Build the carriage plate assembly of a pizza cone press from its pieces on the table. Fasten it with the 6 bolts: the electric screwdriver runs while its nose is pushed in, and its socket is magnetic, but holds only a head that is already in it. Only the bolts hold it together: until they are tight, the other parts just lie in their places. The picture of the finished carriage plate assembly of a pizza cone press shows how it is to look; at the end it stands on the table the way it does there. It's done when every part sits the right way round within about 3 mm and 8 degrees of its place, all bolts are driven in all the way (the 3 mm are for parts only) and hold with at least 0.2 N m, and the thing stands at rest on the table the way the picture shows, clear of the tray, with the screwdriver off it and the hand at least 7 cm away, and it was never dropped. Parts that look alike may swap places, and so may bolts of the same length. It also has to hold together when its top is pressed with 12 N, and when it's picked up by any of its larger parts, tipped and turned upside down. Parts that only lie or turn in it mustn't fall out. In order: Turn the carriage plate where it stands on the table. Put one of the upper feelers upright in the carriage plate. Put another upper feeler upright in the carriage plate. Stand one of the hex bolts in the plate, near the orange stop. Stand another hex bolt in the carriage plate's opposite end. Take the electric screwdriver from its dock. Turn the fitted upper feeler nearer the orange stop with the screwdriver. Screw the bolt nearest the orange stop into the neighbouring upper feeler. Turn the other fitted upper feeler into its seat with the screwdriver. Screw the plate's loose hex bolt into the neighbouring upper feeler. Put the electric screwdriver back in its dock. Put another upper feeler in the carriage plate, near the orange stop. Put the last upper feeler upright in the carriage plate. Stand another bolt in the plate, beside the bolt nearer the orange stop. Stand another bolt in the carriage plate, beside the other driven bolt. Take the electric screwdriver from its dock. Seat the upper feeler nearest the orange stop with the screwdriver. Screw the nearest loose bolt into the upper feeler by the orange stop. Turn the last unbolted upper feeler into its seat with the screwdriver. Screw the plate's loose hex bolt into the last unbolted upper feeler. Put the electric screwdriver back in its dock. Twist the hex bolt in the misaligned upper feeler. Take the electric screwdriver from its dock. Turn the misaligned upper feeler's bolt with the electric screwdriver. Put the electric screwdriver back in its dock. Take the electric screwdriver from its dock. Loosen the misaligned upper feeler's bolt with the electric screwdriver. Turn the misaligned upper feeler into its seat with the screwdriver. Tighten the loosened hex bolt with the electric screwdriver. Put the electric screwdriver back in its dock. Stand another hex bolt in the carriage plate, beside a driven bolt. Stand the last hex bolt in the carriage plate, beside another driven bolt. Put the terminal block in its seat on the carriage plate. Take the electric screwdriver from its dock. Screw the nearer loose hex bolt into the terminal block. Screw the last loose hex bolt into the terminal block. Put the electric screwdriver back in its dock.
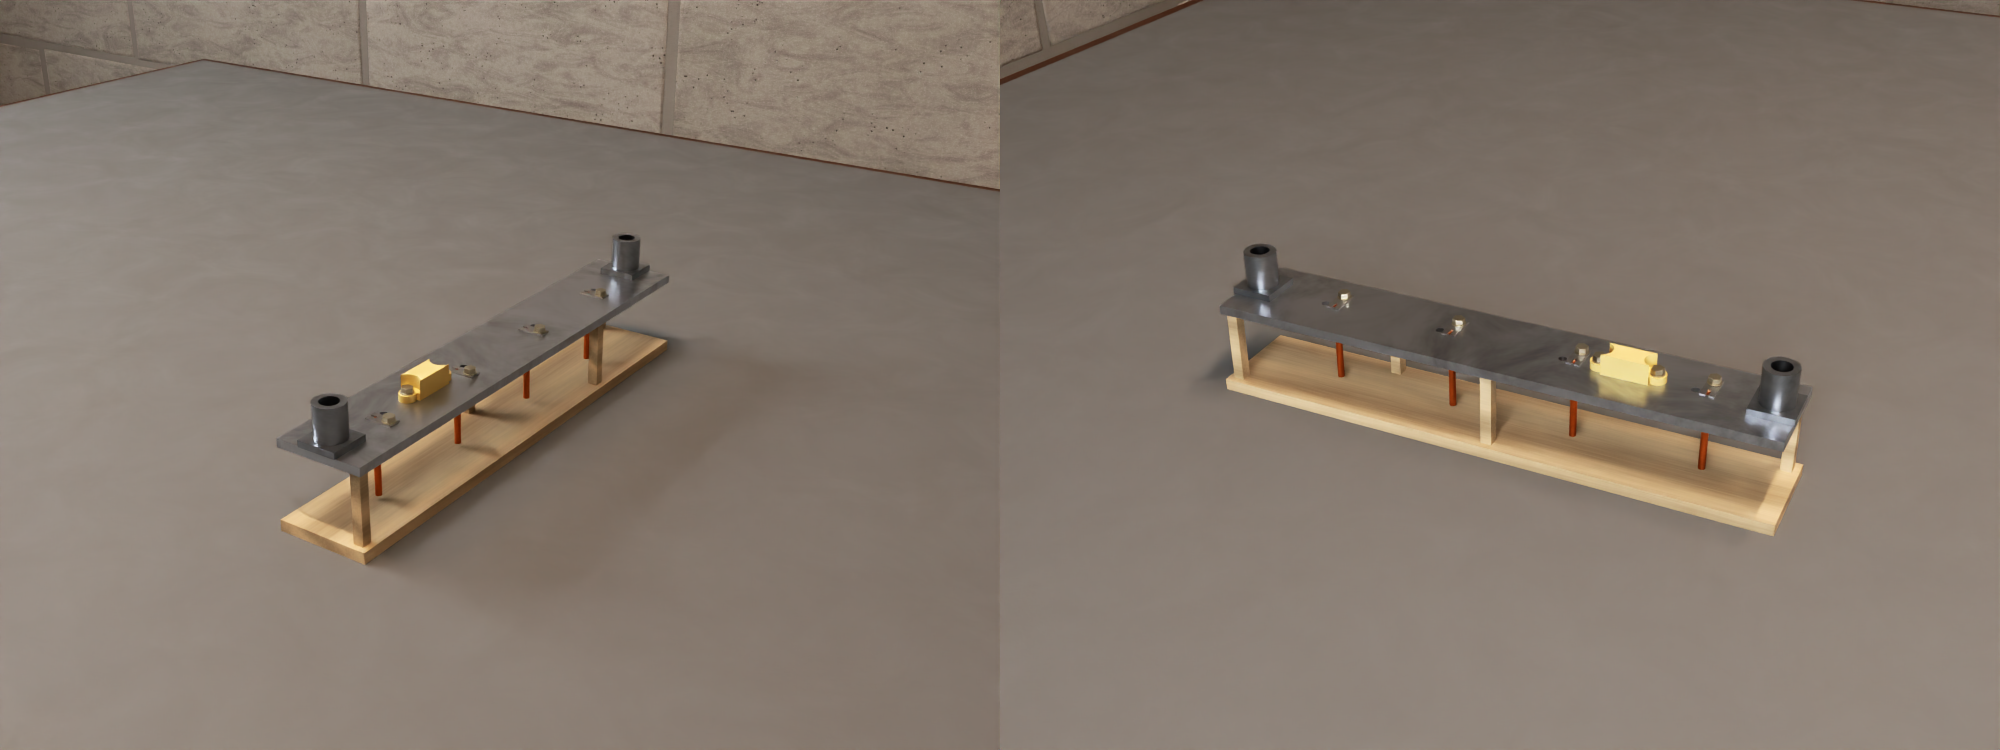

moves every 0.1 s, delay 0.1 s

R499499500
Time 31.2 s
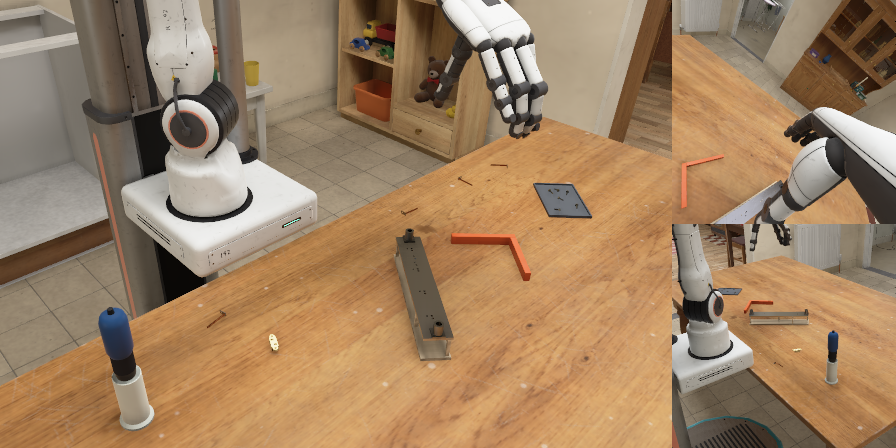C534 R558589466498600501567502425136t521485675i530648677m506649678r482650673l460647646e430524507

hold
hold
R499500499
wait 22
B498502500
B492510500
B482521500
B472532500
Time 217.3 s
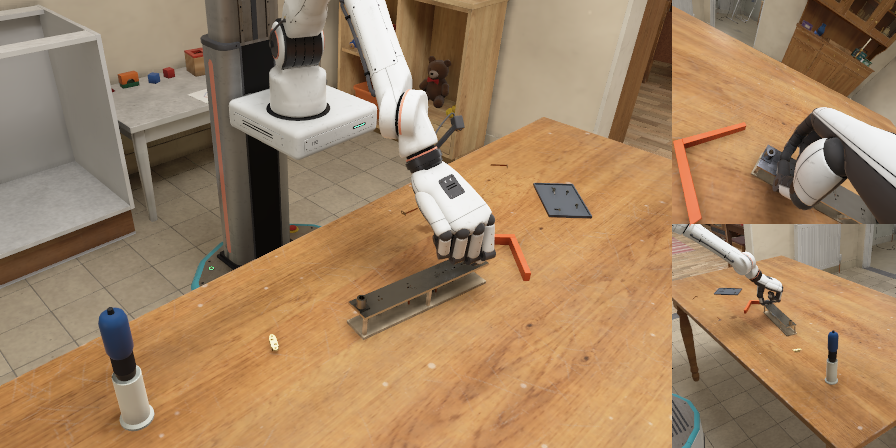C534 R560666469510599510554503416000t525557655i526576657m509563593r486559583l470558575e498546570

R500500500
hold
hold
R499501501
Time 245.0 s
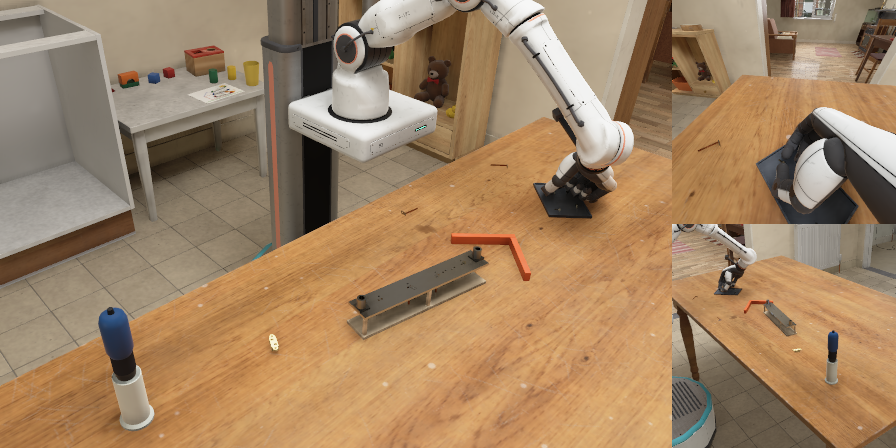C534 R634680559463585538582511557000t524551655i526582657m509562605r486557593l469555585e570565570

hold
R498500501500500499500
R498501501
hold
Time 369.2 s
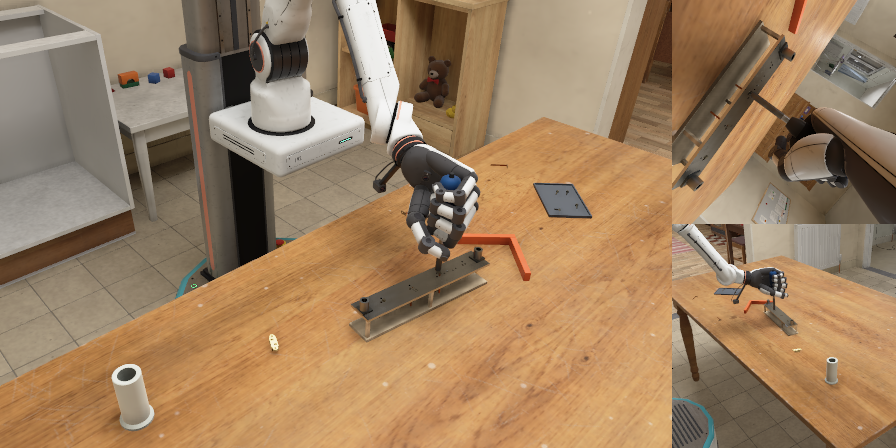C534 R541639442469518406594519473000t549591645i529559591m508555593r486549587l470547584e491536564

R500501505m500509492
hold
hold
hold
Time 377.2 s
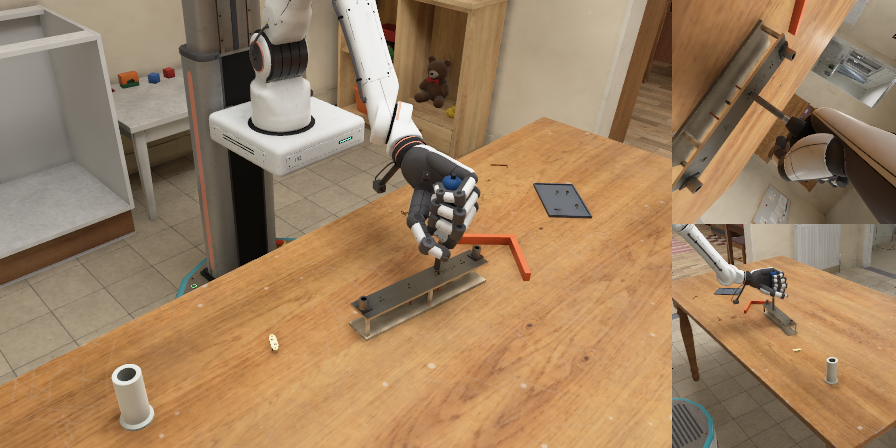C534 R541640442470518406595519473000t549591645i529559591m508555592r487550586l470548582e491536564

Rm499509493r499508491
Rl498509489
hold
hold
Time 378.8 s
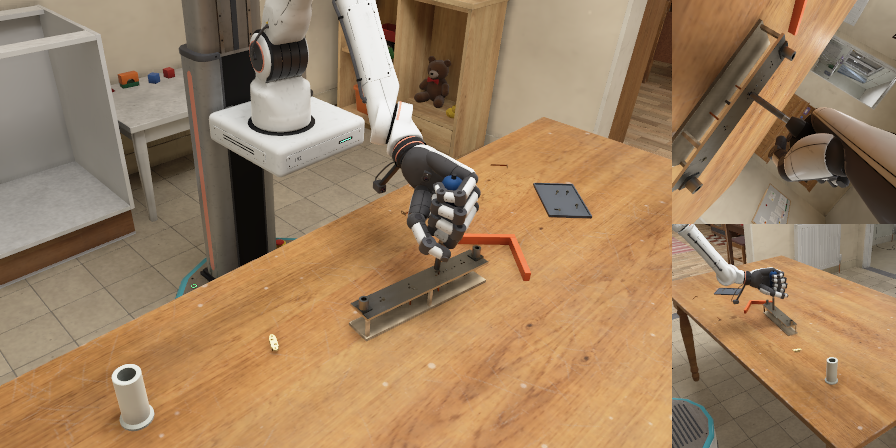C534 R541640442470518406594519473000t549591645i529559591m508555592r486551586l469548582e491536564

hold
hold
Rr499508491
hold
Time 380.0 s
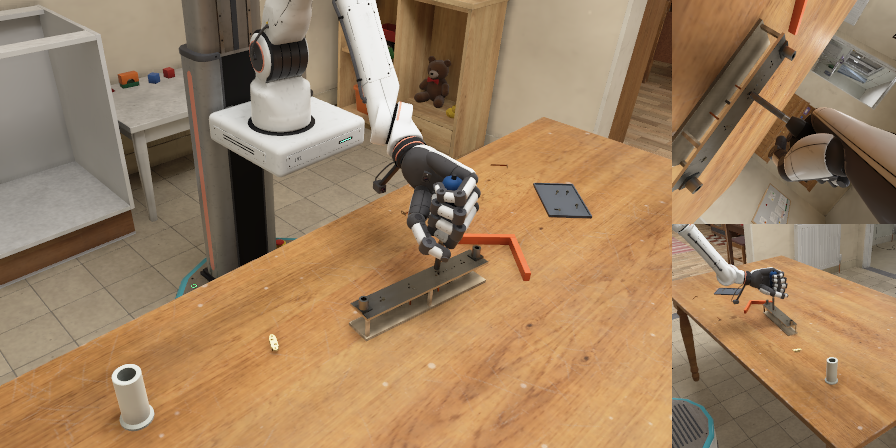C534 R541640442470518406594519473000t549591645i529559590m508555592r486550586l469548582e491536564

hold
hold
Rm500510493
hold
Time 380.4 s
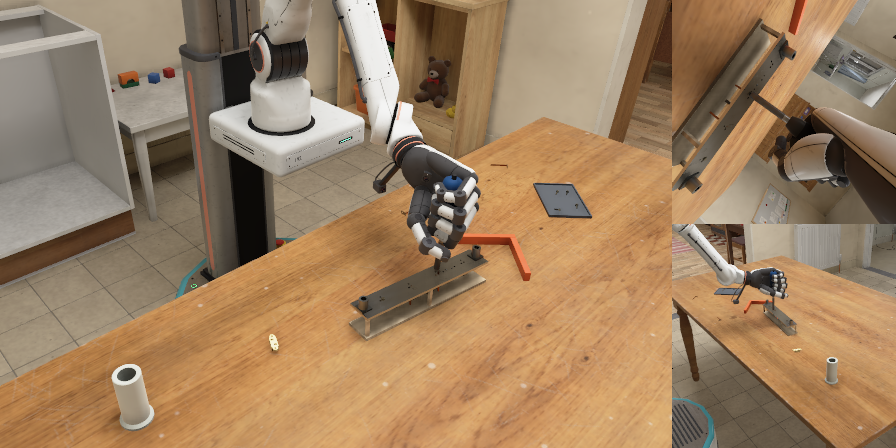C534 R541640442470518406594519473000t549591645i529559590m508555592r486551586l469548582e491536564

hold
hold
R499504504
R499503505
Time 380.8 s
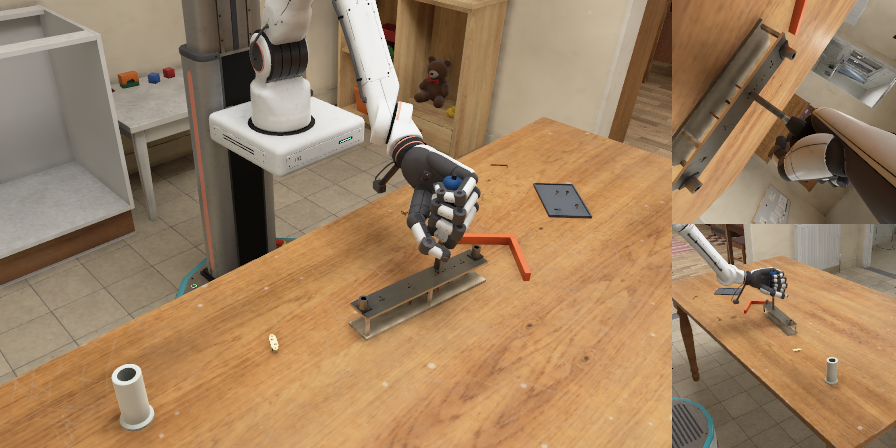C534 R541640442470518406594519473000t549591645i529559590m508556592r486551586l469548582e491536564

R500502505
R501501505
R501501506501500501500
R501502506i501506492
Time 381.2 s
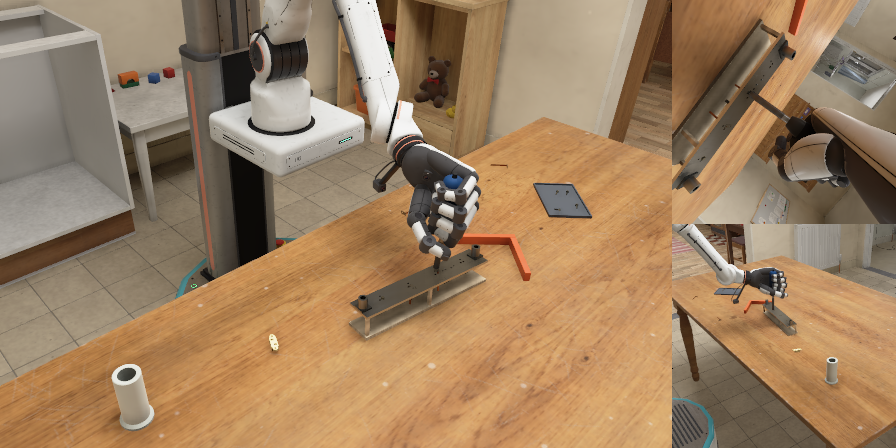C534 R541639443470517406594520474000t549591645i529559590m508556592r486551586l469548582e491536565

R501501505501500500500
hold
hold
Rr499509492
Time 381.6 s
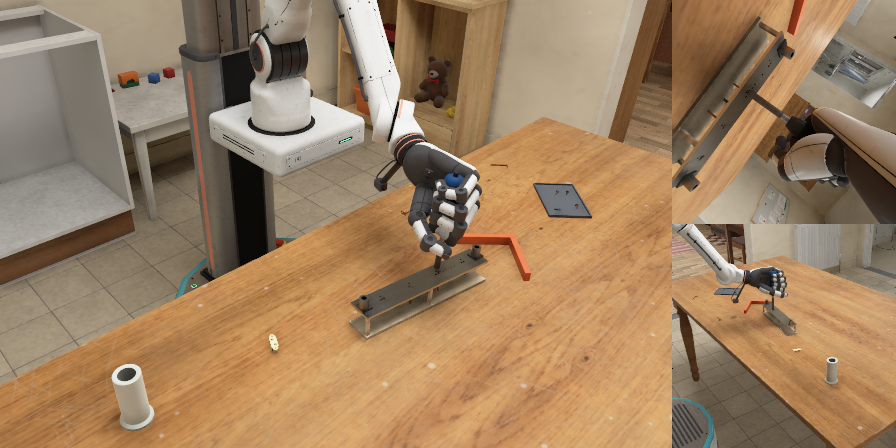C534 R541639443469517406594520473000t549591645i529559590m508556592r486551586l469548581e491536565

hold
hold
hold
R499502504
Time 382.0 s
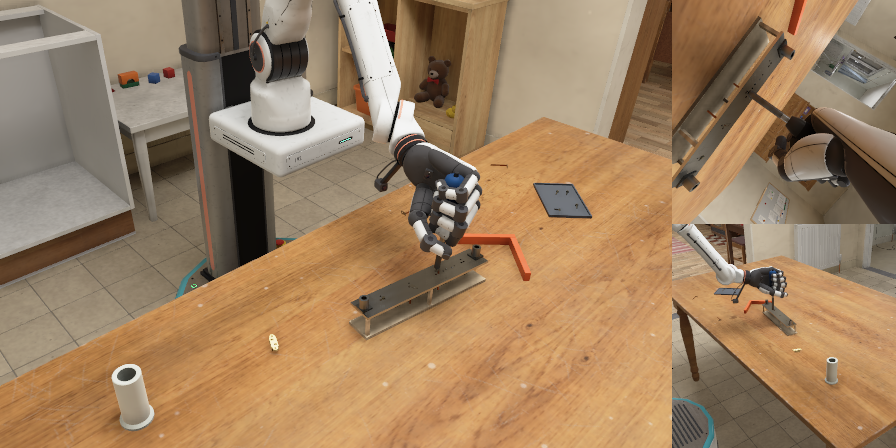C534 R541639443469517406594520473000t549591645i530559590m508556592r486551586l469548581e491536565

R498502504501499501500
R498503504500499501500r498509492
R498504503
hold
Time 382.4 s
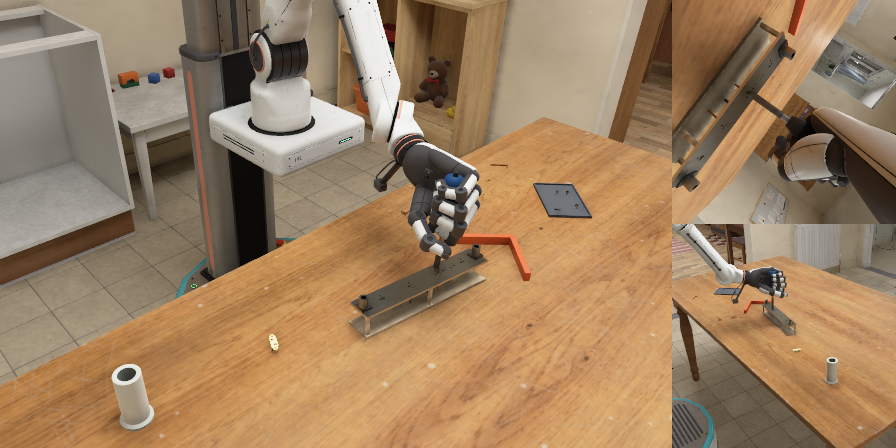C534 R541639443470516406594520473000t549591645i530559590m508556592r486551586l469548581e491536565

R498503502
R498503502i500506493r499509492
hold
R498504503
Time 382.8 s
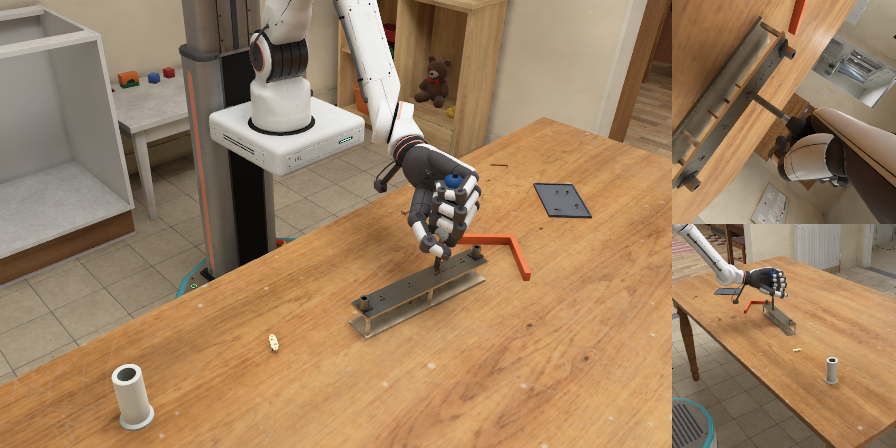C534 R541639443469517406594519473000t549591645i529559590m508556592r486551586l469548581e491536564

R498504502
hold
hold
hold
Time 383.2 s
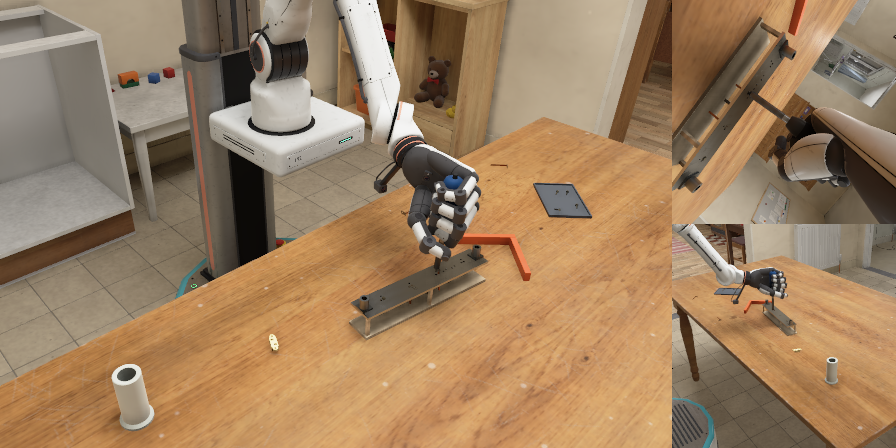C534 R541640443469517406594519473000t549591645i529560590m508556592r486551586l469548581e491536564

Rm499509493
hold
R498504503
hold
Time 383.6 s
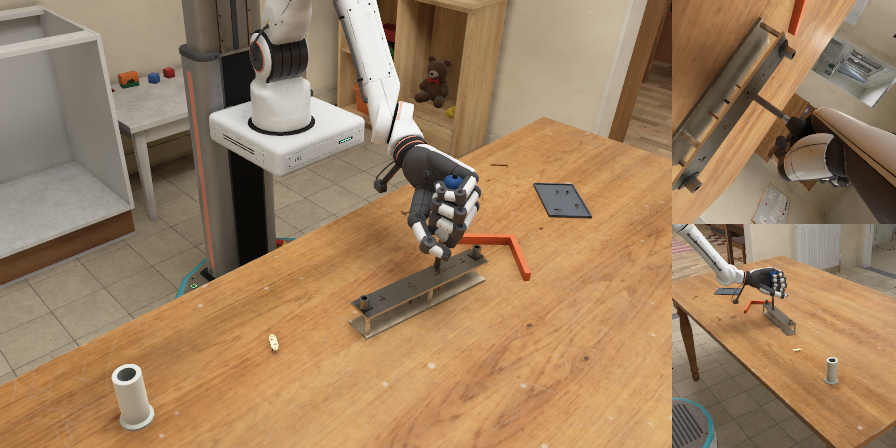C534 R541640443469518406594519473000t549591645i529560590m507556592r486551585l469548581e491536564

hold
hold
hold
R498504502
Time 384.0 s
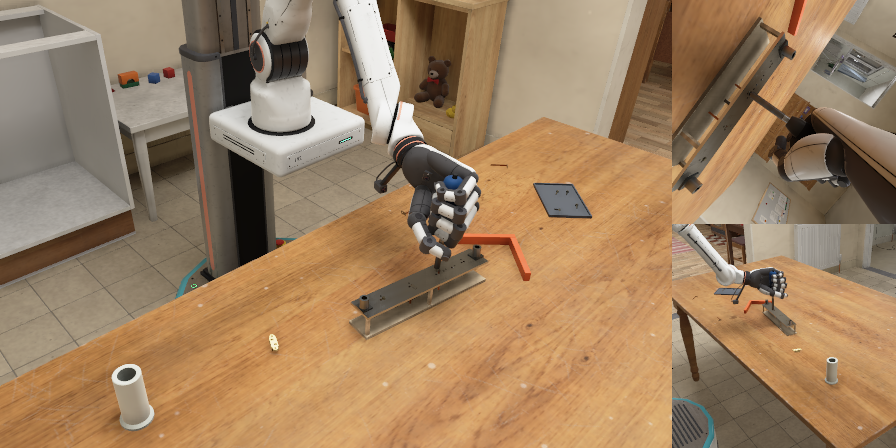C534 R541640443469518406594519473000t549591645i529560590m507556592r486551585l469548581e491536564

hold
hold
hold
Rm500510493r500509493
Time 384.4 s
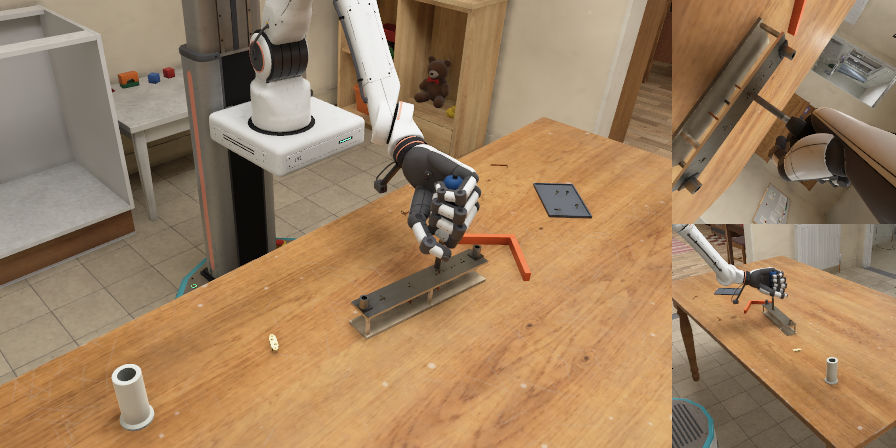C534 R541640443470518406594519473000t549591645i529559590m507556592r486551585l469548581e491536564

hold
hold
R498503503
Rr499509492
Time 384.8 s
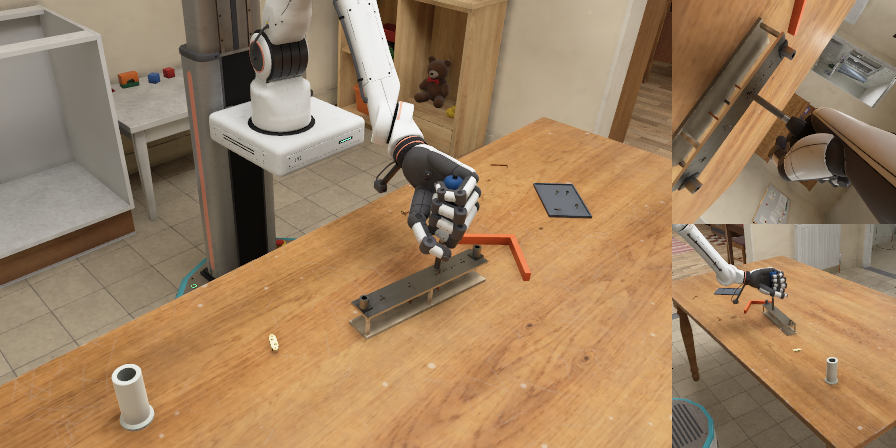C534 R541640443470518406594519473000t549591645i529560590m508556592r487551586l469548581e491536564

hold
R498504502
hold
hold
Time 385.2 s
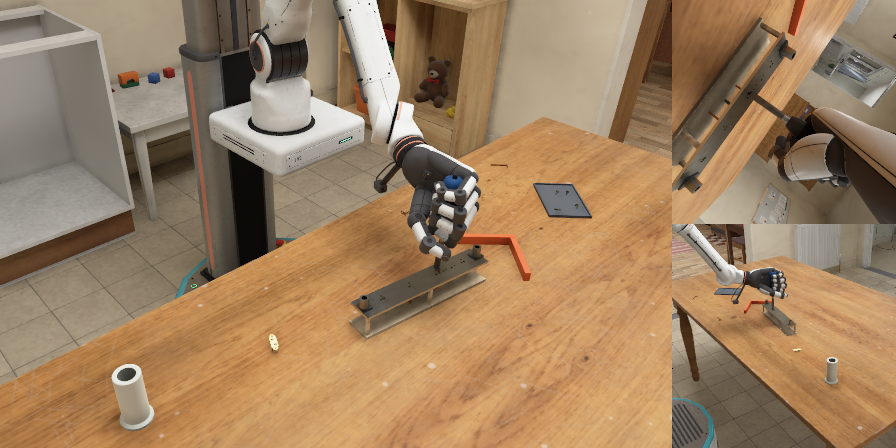C534 R541640443470518406594519473000t549591645i529560590m508556592r486551586l469548581e491536564

hold
hold
hold
Rm500509493
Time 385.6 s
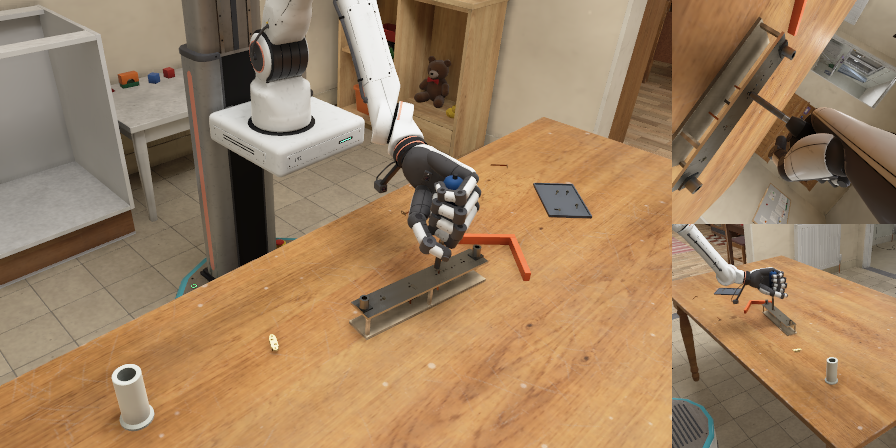C534 R541640443470518407594519473000t549591645i529560590m508556592r486551586l469548581e491536564

hold
Rl499509490
hold
hold
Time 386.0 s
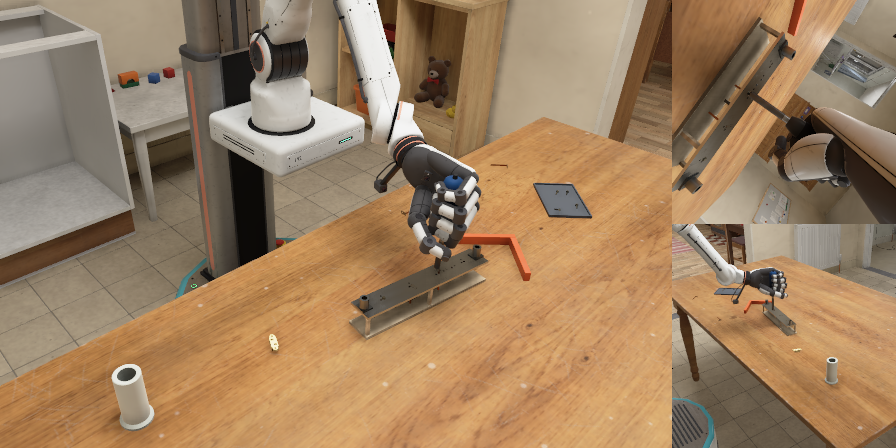C534 R541640443470518406594519473000t549591645i529559590m508556592r486551586l469548581e491536564

hold
hold
Ri501506492
R498504503
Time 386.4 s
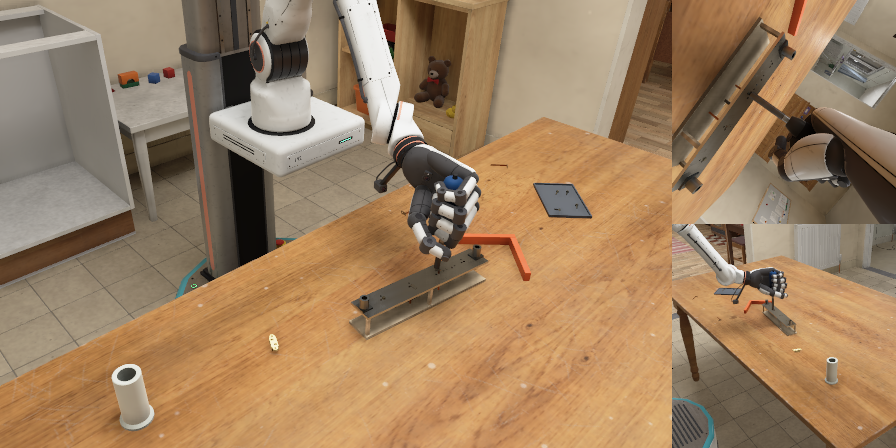C534 R541640443470518406594519473000t549591645i529559590m508556592r486551586l469548581e491536564

hold
hold
hold
hold
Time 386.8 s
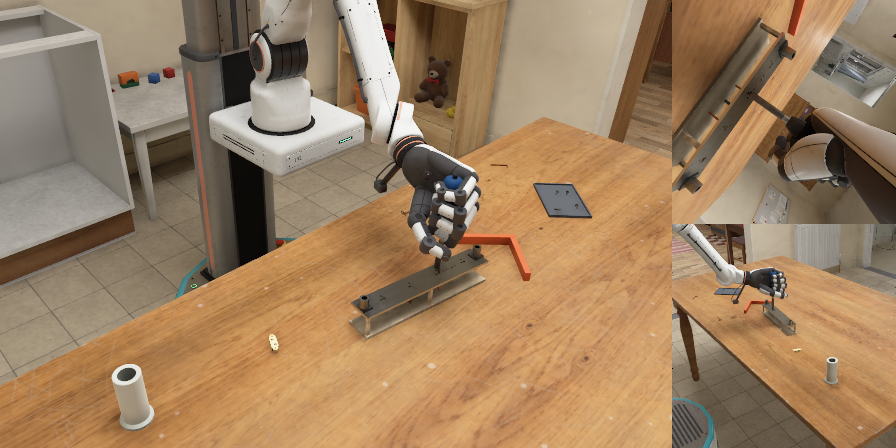C534 R541640443470518406594519473000t549591645i529559590m508556592r486551586l469548581e491536564

hold
hold
R497503502r498509492
hold
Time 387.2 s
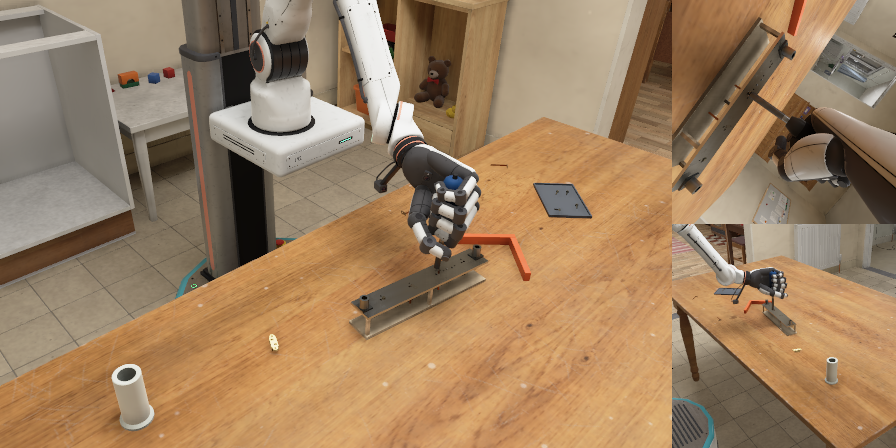C534 R541640443470518406594519473000t549591645i529559590m508556592r486551586l469548581e491536564

Rm501510493
Rr499509492
hold
Ri500506493
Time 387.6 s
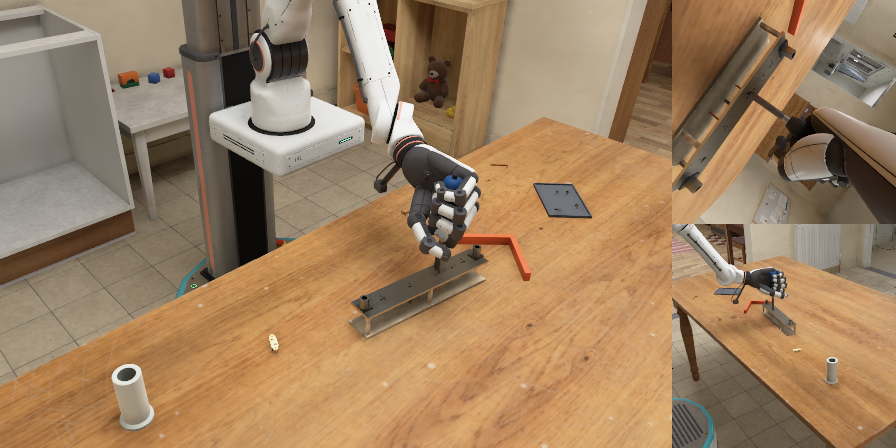C534 R541640443469518407594519473000t549591645i529559590m508556592r486551586l469548581e491536564

R498504503
Rm500510493
hold
hold
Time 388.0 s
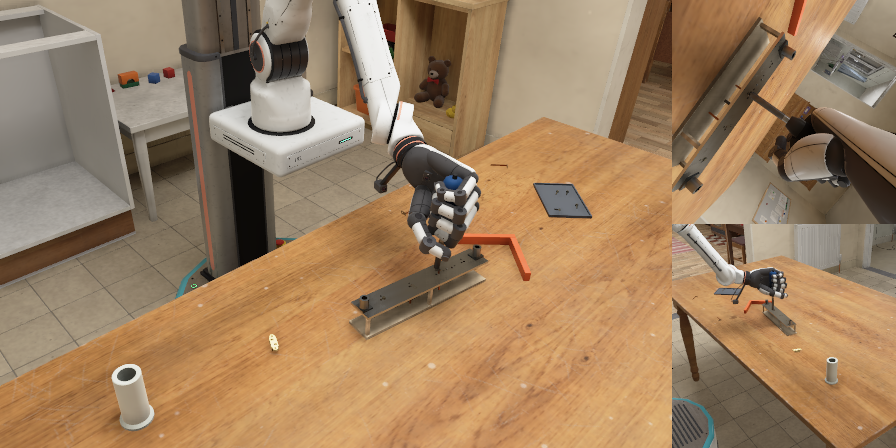C534 R541640443469518407594519473000t549591645i529559590m508556592r486551586l469548581e491536564

Rl500510490
R498503502m499509493
hold
R498504502
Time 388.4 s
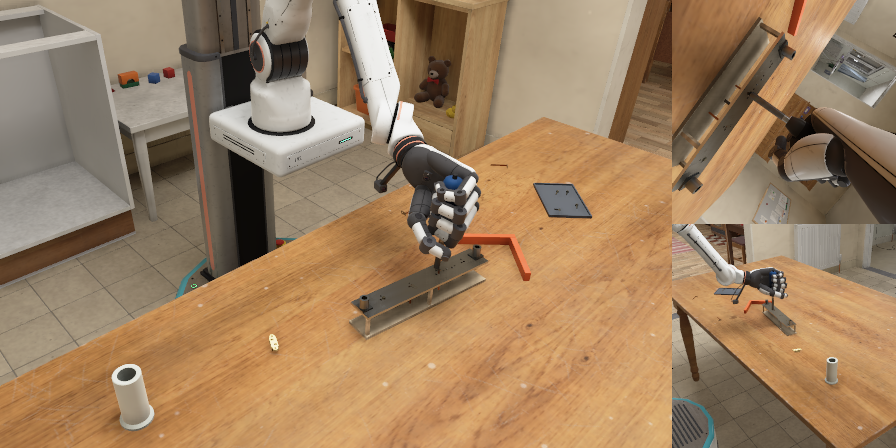C534 R541640443469518407594519473000t549591645i529559590m508556592r486551586l469548581e491536564

hold
hold
hold
Rl499509490
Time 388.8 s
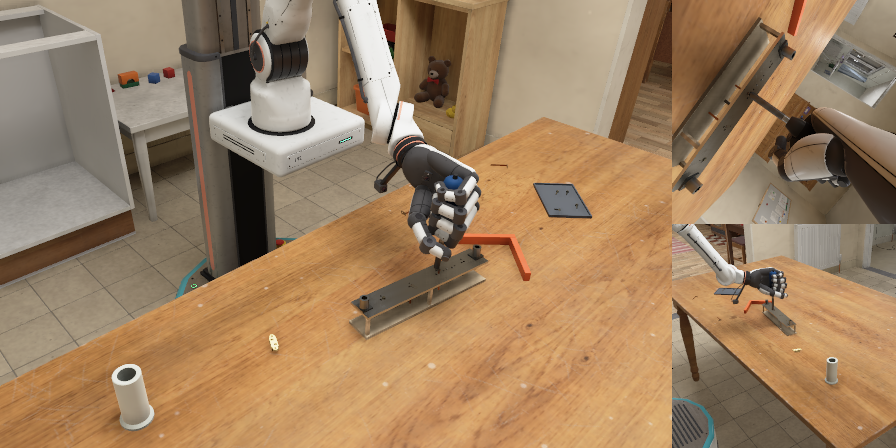C534 R541640443469518407594519473000t549591645i529559590m507556592r486551586l469549581e491536564

hold
Rr500509492
hold
hold
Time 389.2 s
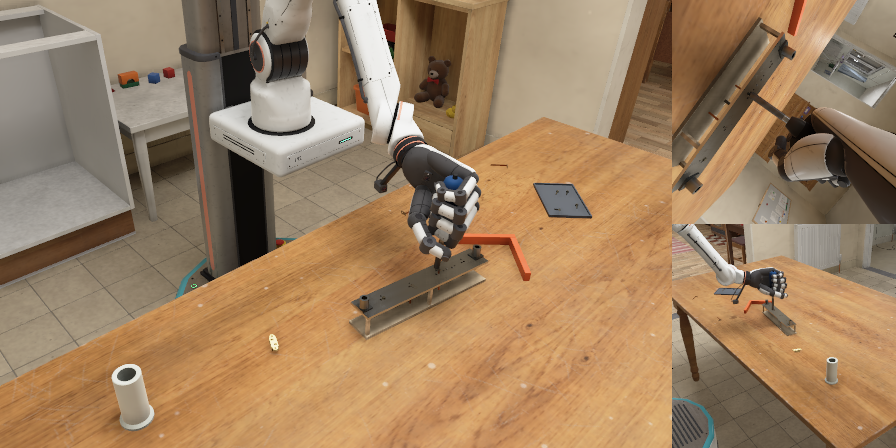C534 R541640443469518407594519473000t549591645i529559590m507556592r486551586l469548581e491536564

hold
hold
Rm500509493r499509492
hold
